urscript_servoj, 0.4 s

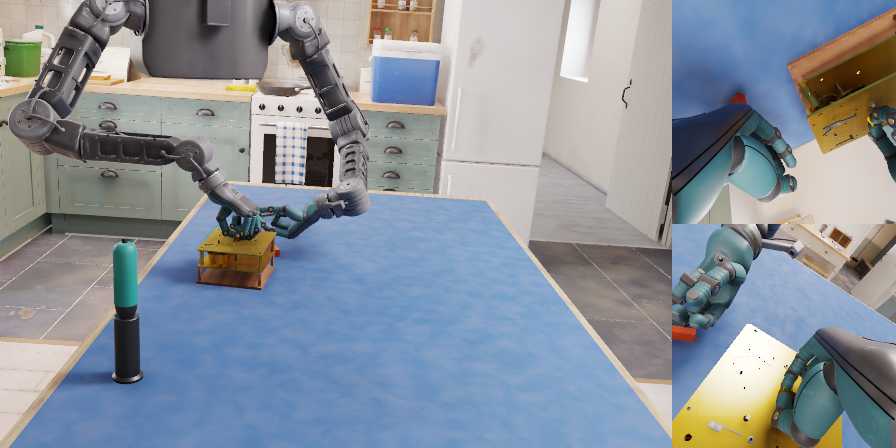R joints 20 36 -58 110 35 -54 7, 396 -37 81, -6 1 -100, 62 79 -3, 0, tips 18 37 107, 19 54 108, 6 45 62, -10 43 56. L joints 7 31 -36 87 98 -86 83, 305 57 111, -43 -87 25, 21 17 96, 7, tips 15 -36 124, 24 -57 125, 6 -58 125, -10 -40 66. Torso joints 608. Base. Camera 1781 -575 567, -84 47 -28, 48 88 6
servoj([0.3520, 0.6247, -1.0098, 1.9149, 0.6028, -0.9470, 0.1228]) # right
rq_move(255) # right
set_thumb([0.018, 0.037, 0.107]) # right
set_index([0.019, 0.054, 0.108]) # right
set_middle([0.006, 0.045, 0.062]) # right
set_ring([-0.010, 0.043, 0.056]) # right
servoj([0.1202, 0.5433, -0.6274, 1.5183, 1.7077, -1.4954, 1.4516]) # left
rq_move(237) # left
set_thumb([0.015, -0.036, 0.124]) # left
set_index([0.024, -0.057, 0.125]) # left
set_middle([0.006, -0.058, 0.125]) # left
set_ring([-0.010, -0.040, 0.066]) # left
set_torso([0.608])
set_base([0.000, 0.000, 0.0000])

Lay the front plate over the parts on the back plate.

servoj([0.3559, 0.6273, -1.0128, 1.9319, 0.5889, -0.9626, 0.1255]) # right
set_thumb([0.021, 0.057, 0.092]) # right
set_index([0.023, 0.035, 0.092]) # right
servoj([0.1211, 0.5426, -0.6276, 1.5172, 1.7075, -1.4955, 1.4513]) # left
rq_move(238) # left
